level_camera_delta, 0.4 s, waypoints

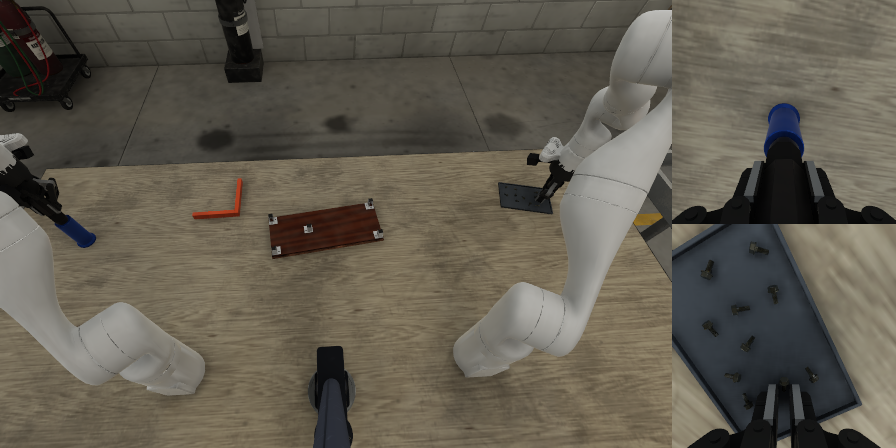R 618 785 616, 0 100 0, 61 0 79, 8. L -702 650 477, 0 100 0, 98 0 21, 28. Camera 813, 0 84 55, 100 0 0

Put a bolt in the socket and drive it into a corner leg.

R500502500500501500492 L500500500500500500472
